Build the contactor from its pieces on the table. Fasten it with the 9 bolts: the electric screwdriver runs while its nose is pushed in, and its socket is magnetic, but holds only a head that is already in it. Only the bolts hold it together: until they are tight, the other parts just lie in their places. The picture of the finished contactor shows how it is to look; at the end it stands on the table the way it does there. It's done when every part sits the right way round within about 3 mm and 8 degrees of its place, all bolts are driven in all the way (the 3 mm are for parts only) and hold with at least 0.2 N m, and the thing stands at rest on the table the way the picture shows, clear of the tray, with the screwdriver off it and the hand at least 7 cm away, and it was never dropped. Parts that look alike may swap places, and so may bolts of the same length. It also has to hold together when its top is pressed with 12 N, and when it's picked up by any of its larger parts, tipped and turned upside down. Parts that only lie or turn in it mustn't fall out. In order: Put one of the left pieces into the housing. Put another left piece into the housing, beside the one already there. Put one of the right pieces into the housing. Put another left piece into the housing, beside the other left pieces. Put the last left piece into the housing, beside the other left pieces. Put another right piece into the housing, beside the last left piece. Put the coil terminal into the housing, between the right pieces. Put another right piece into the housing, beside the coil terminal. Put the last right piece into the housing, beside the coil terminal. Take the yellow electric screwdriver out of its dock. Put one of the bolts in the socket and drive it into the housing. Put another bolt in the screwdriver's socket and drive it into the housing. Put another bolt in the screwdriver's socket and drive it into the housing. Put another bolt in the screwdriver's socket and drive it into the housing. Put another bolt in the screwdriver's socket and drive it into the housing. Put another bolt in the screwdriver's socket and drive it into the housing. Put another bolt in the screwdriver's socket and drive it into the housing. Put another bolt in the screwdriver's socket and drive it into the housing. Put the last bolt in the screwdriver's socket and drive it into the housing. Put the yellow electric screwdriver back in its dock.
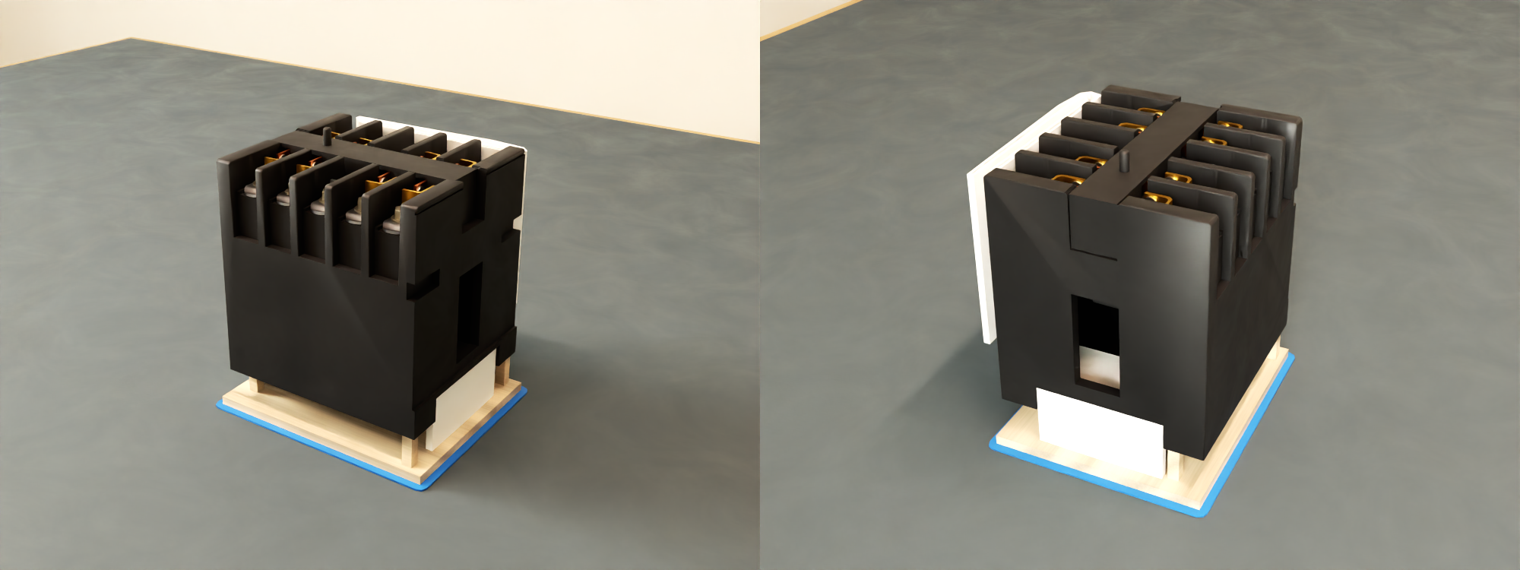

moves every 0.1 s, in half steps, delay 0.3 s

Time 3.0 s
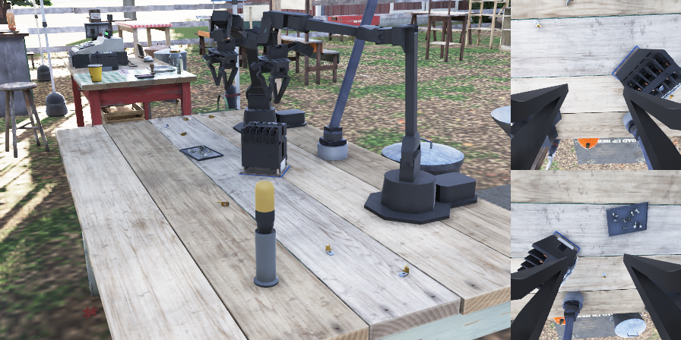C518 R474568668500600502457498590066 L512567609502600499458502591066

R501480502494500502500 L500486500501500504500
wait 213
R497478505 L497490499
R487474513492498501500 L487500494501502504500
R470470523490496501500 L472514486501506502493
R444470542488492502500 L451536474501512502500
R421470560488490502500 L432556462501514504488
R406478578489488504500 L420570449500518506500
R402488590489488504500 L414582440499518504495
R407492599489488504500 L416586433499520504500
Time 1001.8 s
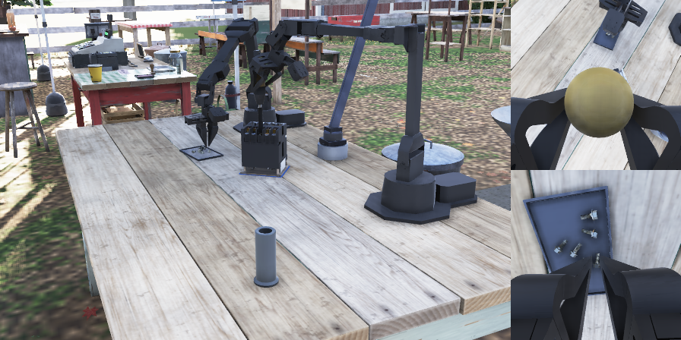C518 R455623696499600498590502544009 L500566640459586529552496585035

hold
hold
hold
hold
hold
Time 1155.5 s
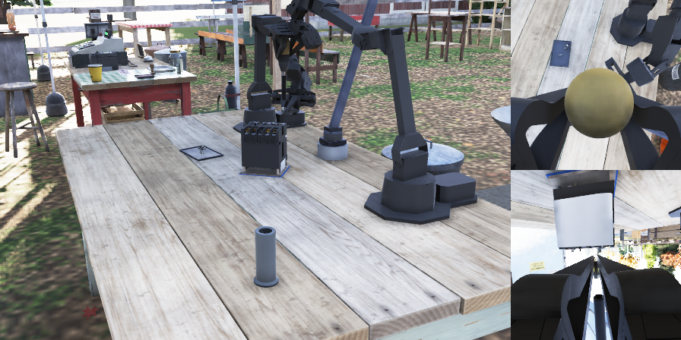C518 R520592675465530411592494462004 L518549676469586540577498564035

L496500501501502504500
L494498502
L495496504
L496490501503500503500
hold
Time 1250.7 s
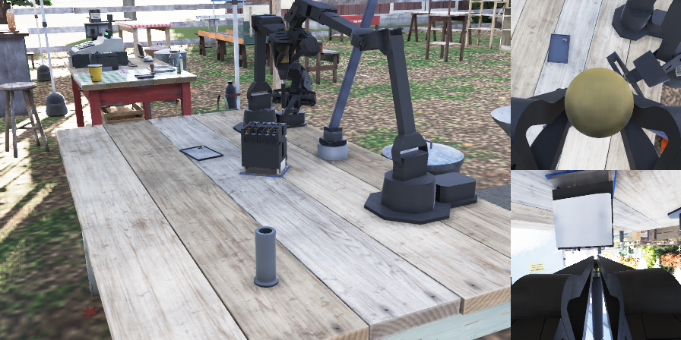C518 R521591675465532412592493461004 L518554676470588538577498564035

R502470493491500497500 L504494501502500499500
R502464493489500498500 L506500500
R502462493 L508508499499502496500
L506506500
R502468493 L504498501502500499500
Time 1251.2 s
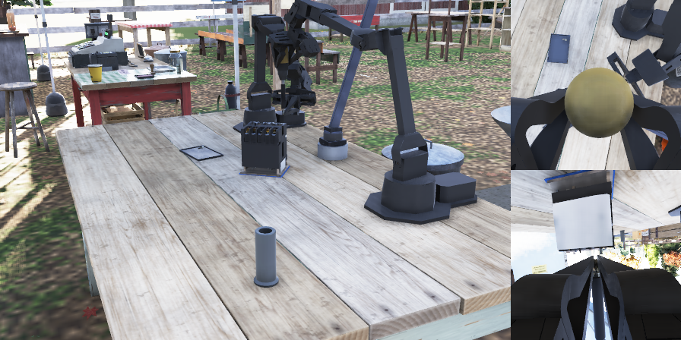C518 R521592675465532412591490460004 L517554676470588538577498564035

R502470493491500499500 L504494499
R501474496 L502490499503500503500
R501478496494500500500 L502484499
hold
hold
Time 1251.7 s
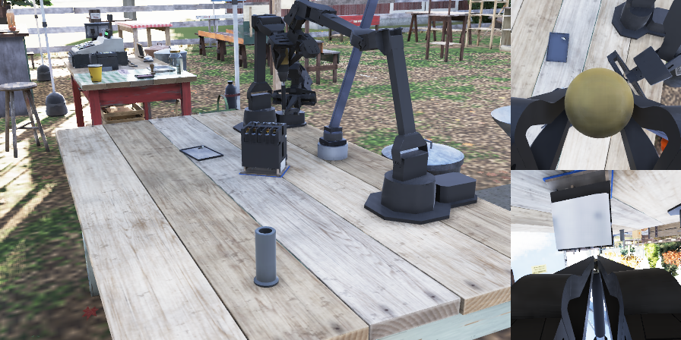C518 R521592675465532412591490460003 L518555676471588538577498564035

hold
hold
hold
hold
hold
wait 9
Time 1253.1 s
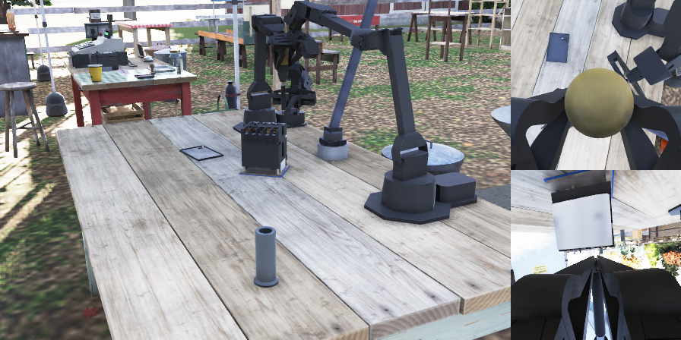C518 R521592675465532412591490460003 L517556676471588538577498564035

hold
hold
hold
hold
hold
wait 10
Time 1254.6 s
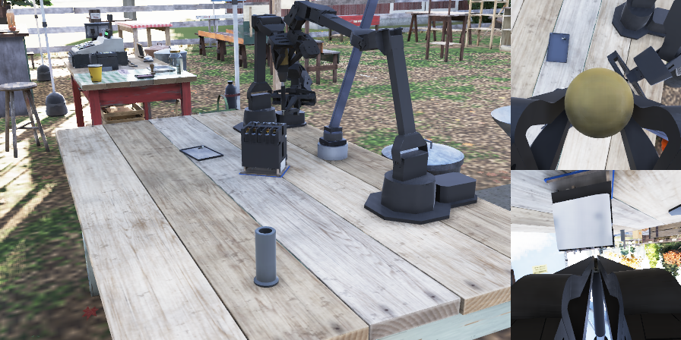C518 R521592675465532412591490460004 L517556676470588538577498564035

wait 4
R503476495494498500514
R503476495494498500511
hold
hold
hold
R501478496495500497500
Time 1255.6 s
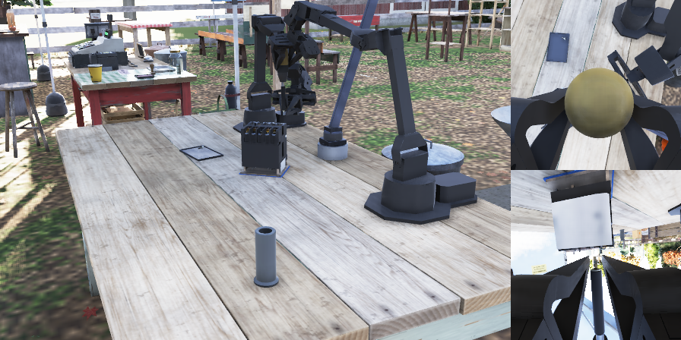C518 R521591675465532412591490461015 L517556676471588537577498564035

R502478499 L502482499
R504478507 L501482502
R506476519495502497500 L501478504
R509474533496504495500 L499468504508500504500
R496476537496512487500 L497448497511498507500
R465476529495528472500 L490422484516494509500
R430484517492546458503 L473418463516488511500
R396494512492562444500 L450428434516480511500
R377500510486574435495 L429442410517474513500
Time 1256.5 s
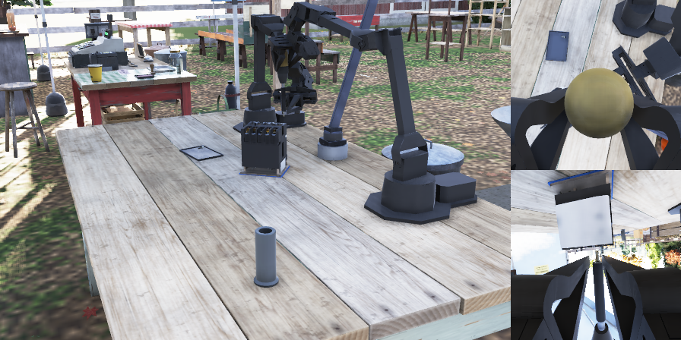C518 R521591679463533413590487457015 L517556677471588537577498564035

R367502511483582430500 L418458395515470514500
R370506516480588427500 L425472403513472513500
R372508522475592426500 L444476422510478511500
R379510528471596425500 L468470450510486509500
R387510534467600427500 L489464472
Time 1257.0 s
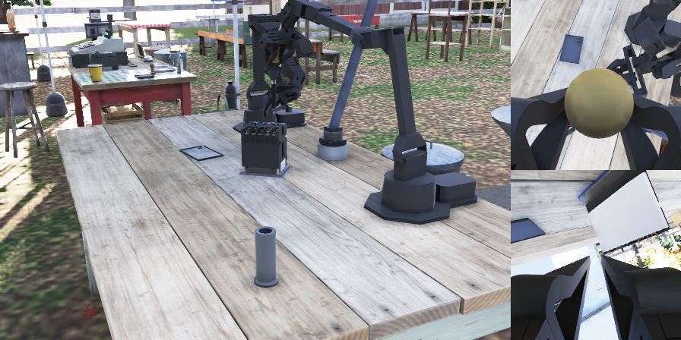C518 R501594683444548432553458426013 L506554665463586537568498573035

R396512535466602429500
R407516536464604432503
R415522535463604434497
R423530534464606438500
R429538532467608439500
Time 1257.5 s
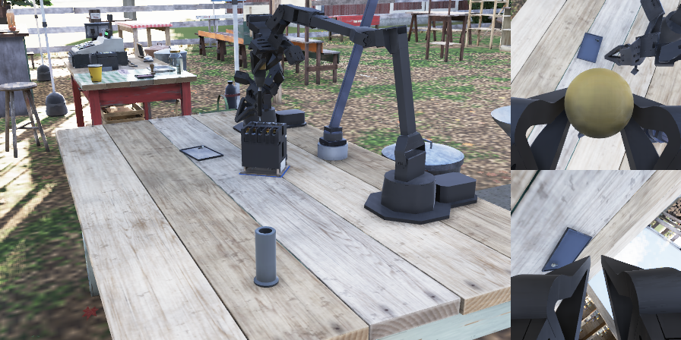C518 R477601690437569465474439426013 L500556657460585534562498578035

R434542529468610443500
R437540526469612445500
R439538520468612448500
R443532517466612450500
R442528511466614455500
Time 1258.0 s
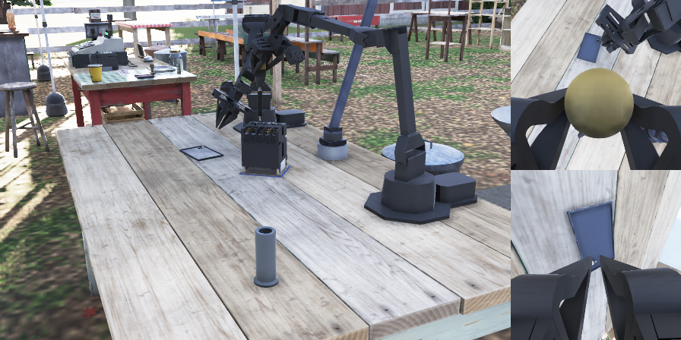C518 R463610699454588490414453482009 L500556657460585534562498578035

R443524507468614456500
R442524503469610458500
R446522501475596464500
R455518498480576471500
R468510494485552482500
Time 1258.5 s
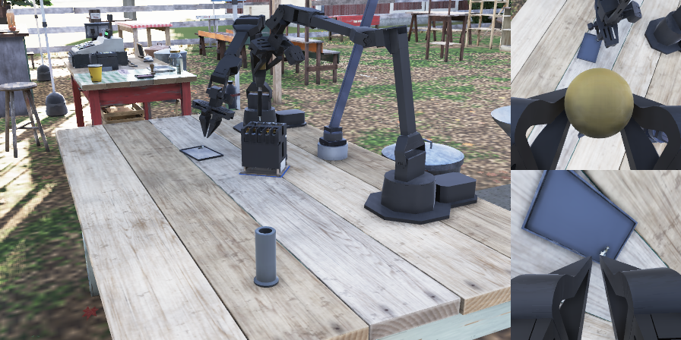C518 R452618704482598498419486557009 L500556657460585534562498578035

hold
hold
hold
R490488489
hold
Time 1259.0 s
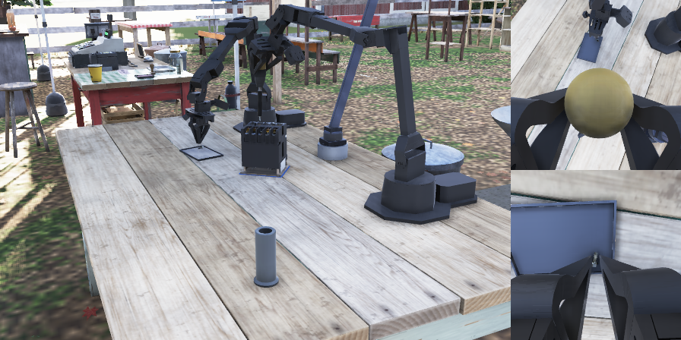C518 R446623706497600494449503586009 L500556657460585534562498578035

hold
hold
hold
hold
hold
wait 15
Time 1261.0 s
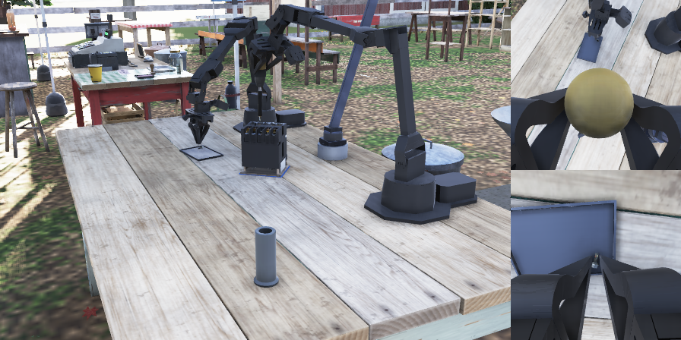C518 R446623706497600494450504587009 L500556657460585534562498578035

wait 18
L504464494509498508500
L503478497508498506500
L501488497508498504500
L502490499506498504500
L500494500505498503500
L498502501503498501500
L496502501502500499500
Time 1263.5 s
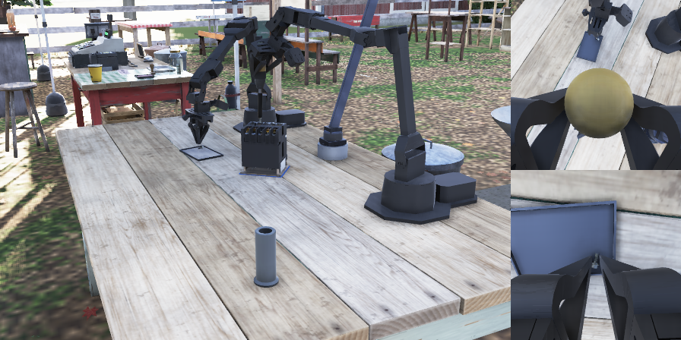C518 R446623706497600494450504587009 L500558657460585534562498579035

L495504504500500500500
L495500504
L496494501
hold
L497484499503500503500
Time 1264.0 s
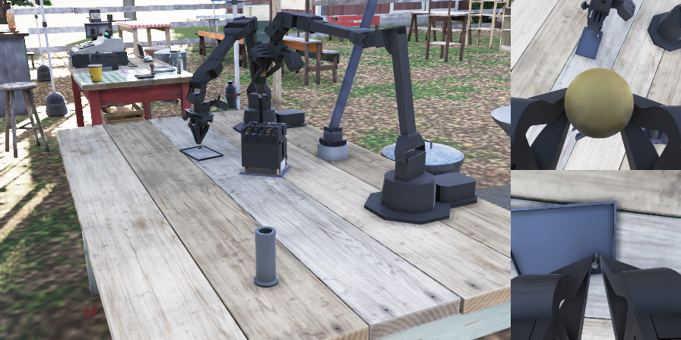C518 R446623706497600494450504587009 L500563658462587533561497579035

hold
hold
L497482499
hold
hold
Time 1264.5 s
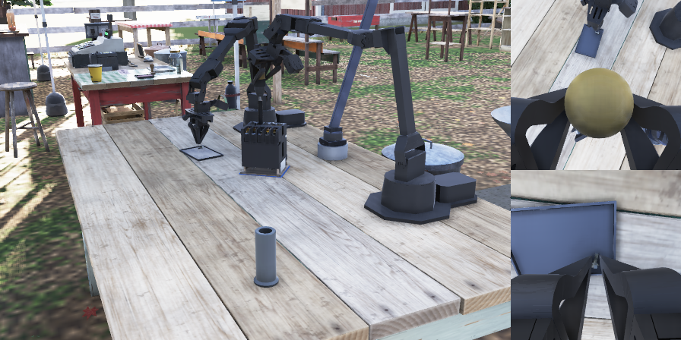C518 R446623706497600494450504587009 L500564658463587532561497579035

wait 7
L497484499
L500490500503500501500
L500494500
L500500500500500500500
L502504499499500498500
L502508499499500496500
L502512499
L504510499497500497500
L504510499
hold
L504510499
